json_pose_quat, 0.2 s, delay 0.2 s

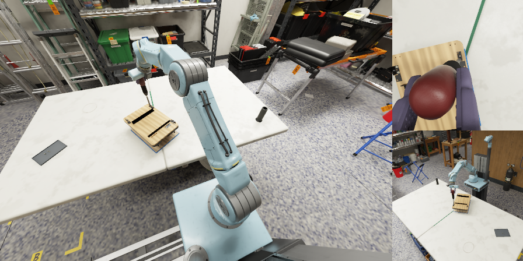R 762 204 300, 44 23 -87, 47 -88 0, 34. Base. Camera 11 159 698, 59 -21 -78, -34 -94 0
{"arm": {"position": [0.762, 0.204, 0.300], "rotation": [0.062, -0.937, -0.236, -0.250], "gripper": 0.034}, "base": [0.000, 0.000, 0.000]}

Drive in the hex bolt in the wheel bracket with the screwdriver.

{"arm": {"position": [0.761, 0.204, 0.293], "rotation": [0.063, -0.937, -0.235, -0.251], "gripper": 0.026}}
